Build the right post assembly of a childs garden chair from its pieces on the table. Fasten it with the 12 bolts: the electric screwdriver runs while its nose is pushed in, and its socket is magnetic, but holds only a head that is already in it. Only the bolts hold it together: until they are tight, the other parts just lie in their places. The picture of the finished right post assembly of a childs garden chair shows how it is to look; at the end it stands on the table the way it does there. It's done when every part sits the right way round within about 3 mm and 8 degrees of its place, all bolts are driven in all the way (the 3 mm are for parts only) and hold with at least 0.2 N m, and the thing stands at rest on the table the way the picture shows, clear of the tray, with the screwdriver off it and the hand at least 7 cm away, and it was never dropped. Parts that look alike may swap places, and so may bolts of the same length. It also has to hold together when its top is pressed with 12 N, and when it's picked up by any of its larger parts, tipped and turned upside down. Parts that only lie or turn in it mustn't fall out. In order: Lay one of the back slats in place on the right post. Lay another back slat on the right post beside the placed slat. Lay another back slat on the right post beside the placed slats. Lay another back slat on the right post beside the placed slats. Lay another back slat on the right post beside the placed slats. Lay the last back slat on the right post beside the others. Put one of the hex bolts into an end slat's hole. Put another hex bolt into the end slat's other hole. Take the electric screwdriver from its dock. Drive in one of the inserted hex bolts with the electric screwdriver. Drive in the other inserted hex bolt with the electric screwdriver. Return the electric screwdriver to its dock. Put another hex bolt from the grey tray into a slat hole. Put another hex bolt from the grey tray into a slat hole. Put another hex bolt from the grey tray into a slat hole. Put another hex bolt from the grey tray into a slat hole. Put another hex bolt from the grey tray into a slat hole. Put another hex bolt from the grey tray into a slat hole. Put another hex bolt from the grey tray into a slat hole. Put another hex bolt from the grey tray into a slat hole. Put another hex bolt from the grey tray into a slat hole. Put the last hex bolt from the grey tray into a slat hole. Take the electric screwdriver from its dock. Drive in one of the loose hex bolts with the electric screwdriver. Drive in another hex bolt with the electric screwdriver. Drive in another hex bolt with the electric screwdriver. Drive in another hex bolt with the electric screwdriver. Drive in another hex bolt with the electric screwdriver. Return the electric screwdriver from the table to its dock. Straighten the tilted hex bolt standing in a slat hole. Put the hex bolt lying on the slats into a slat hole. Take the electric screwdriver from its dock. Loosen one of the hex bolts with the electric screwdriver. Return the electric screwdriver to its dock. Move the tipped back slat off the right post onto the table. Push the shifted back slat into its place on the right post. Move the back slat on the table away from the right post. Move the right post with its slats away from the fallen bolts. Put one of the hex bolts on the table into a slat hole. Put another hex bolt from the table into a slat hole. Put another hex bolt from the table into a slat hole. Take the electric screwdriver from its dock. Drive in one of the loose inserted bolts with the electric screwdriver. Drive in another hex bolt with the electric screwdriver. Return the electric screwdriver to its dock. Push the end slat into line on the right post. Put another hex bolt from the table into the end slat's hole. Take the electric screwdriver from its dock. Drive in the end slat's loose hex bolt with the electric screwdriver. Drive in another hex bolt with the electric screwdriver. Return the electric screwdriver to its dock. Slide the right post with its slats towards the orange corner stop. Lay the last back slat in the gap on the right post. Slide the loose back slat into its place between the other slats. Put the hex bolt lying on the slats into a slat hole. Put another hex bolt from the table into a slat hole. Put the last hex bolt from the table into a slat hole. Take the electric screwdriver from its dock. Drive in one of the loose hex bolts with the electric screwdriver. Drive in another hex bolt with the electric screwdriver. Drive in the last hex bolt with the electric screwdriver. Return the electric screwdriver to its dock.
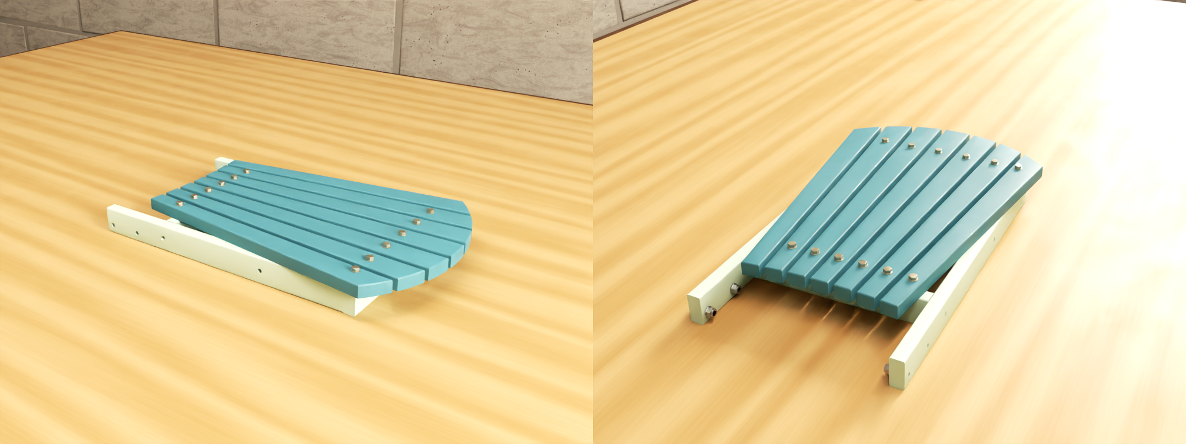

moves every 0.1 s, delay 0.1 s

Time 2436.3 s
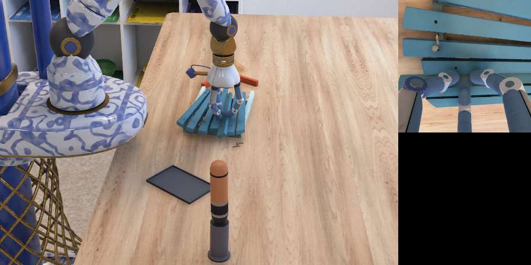C529 R517714665501600500563500578025t500479646i518510647m483510646e478584642

hold
hold
Ri502501500
hold
hold
R500496500
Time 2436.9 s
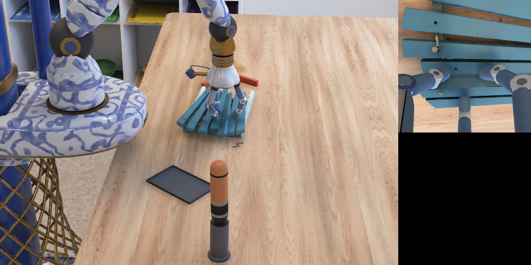C529 R517714666501600500563500578046t500469646i527516647m473516646e478583642

R500491500t500497500i502501500m498501500
R500483500t500493500i506503500m494503500
R500476500t500498500i502501500m498501500
R499470500t500495500i505503500m495503500
R499467500t500498500i502501500m498501500
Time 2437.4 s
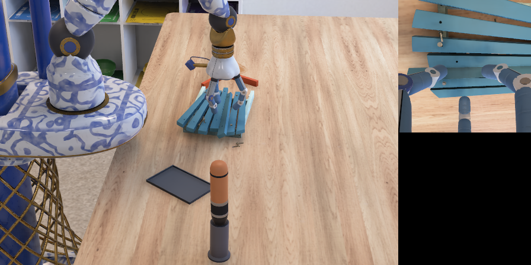C529 R517704666501600500563500578055t500465646i531518647m469518646e471578640

R500468500t500492500i507504500m493504500
R500474500t500488500i510506500m490506500
R500482500t500484500i514508500m486508500
R500490500t500485500i514508500m486508500
R501496500
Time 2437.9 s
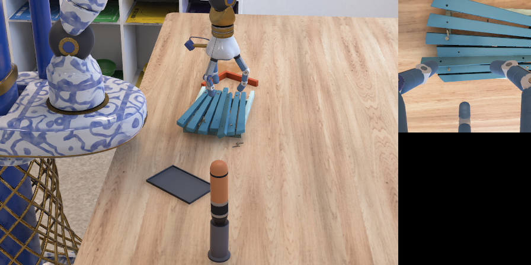C529 R517693666501600500563499578084t500449647i543525647m457525647e464574638

Rm495503500
hold
hold
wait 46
R499501496500505500500t500506500i496498500m504498500
R498504490500517500500
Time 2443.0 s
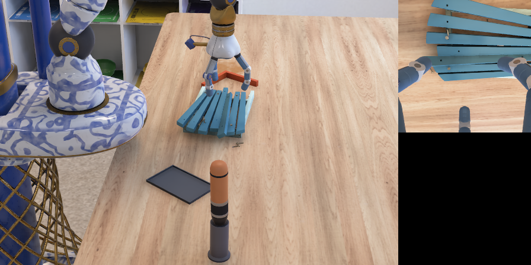C529 R517692665501600500565500576098t500443647i550528647m450529647e464573638

R497506485501527500500t500510500i492496500m508495500
R497507483501532500500t500499500i499499500m502499500
R497508481500533501500t500504500i491495499m509495499
R498508481500533501500t500516498i478487496m522488496
R498508482500533500500t500527495i468482491m532482491
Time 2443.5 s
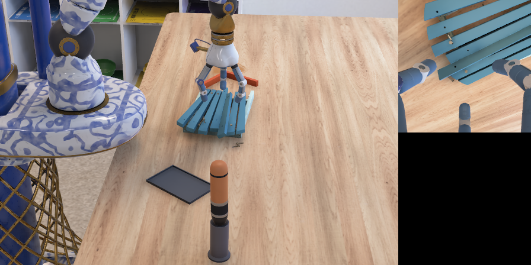C529 R516696657500600500593500536080t500451647i541524646m459524646e464573638

R497508482500533500500t500527493i470482489m530482489
R497508482500533500500t500492502i512507503m488506503
R497508481500533500500
R497508481500532500500
R497508482500532500500
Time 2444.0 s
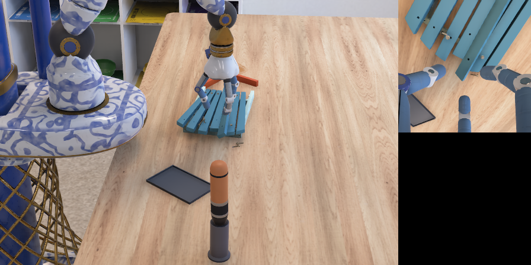C529 R515700647500600501597500477060t500460646i532519646m468518646e465574638

R497507483500530500500
R498506485500527500500
R498504489500520500500
hold
R500500499499502500500
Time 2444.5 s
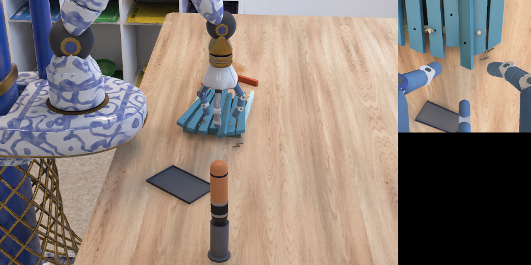C529 R514703640500600501577501436070t500457647i537522646m463521646e466575638

hold
R500500500500500500500
hold
hold
hold
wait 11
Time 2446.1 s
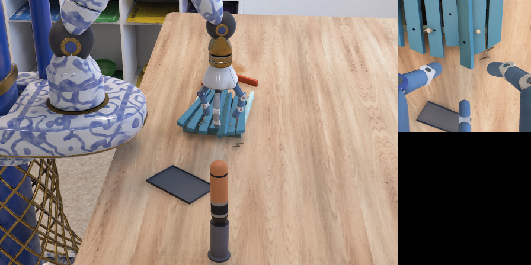C529 R514703640500600501577500436070t500457647i537522646m463521646e466575638

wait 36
R501502499t500504500i497498500m503498500
R501509498t500505500i496498500m504498500
R501515498t500505500i496498500m504498500
R501515498t500506500i496498500m504498500
R501511499i496497500m504498500
R500506500t500501500i499499500m501500500
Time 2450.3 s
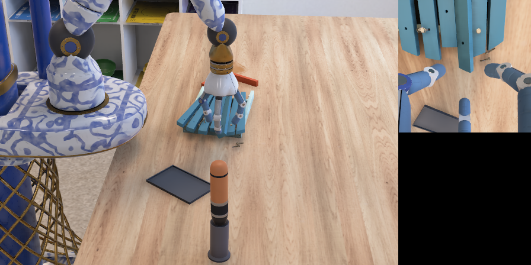C529 R515708639500600501577500436060t500463647i533519647m467519646e470577638

Rt500507498i491495498m509495498
Rt500514496i484491495m516491495
Rt500499500i499500500m500500501
Rt500494502i505503502m495503502
Rt500492502
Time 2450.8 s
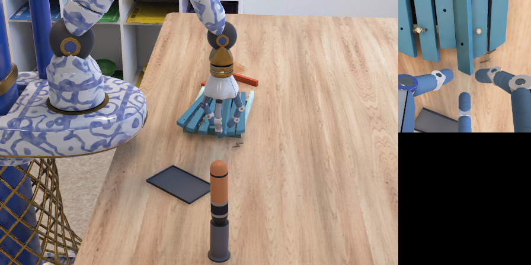C529 R515710639500600501577500436040t500471645i524514645m476514645e471578638

hold
hold
R500501500
R500503500
R500505500
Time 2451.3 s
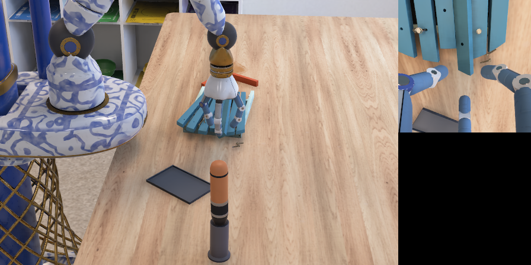C529 R515710639500600501577500436052t500466647i529517647m471517647e472579638

R500506499
R500506499
R500505500
R500505500
R500506500
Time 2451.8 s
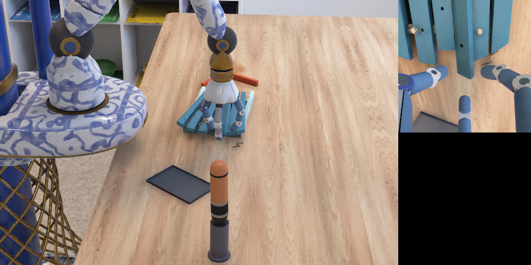C529 R515713639500600501577500436052t500466647i529517647m471517647e474580638

R500506500
R500505500
R500504500
R500504500
R500504500
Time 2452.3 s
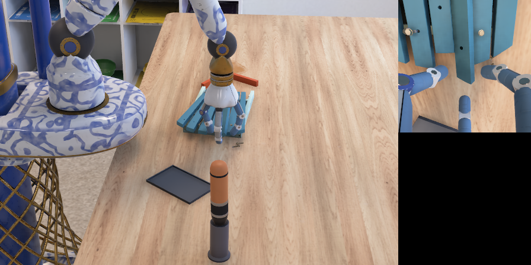C529 R515716639500600501577500436052t500466647i529517647m471517647e476582638

hold
hold
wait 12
Rt500503500i498498500m502499500
Rt500508500i493496500m507496500
Rt500512500i490494500m510494500
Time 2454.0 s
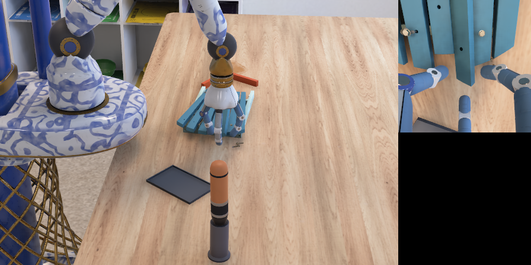C529 R515717639500600501577500436046t500469647i527516647m473516647e477582638

Rt500512500i489494500m510494500
Rt500512500i489494500m511494500
Rt500512500i489494500m511494500
Rt500501499i497498498m502499499
Rt500507497i491494495m508495496
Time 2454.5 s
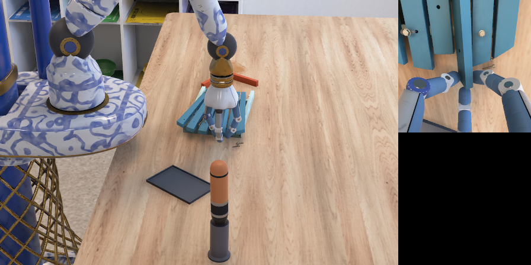C529 R515717639500600501577500436013t500486647i513508647m487507647e477582638

Rt500507496i491495495m508495495
Rt500508498i492495497
hold
Rt500505498i494494496m502499499
hold
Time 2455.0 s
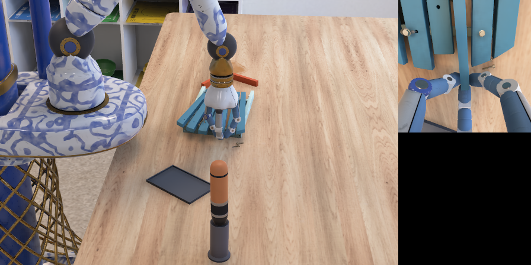C529 R515717639500600501577500436007t500488646i510508646m493504643e477582638

hold
Rm503499499
hold
Ri494493497
hold
R500500500
Ri494493496
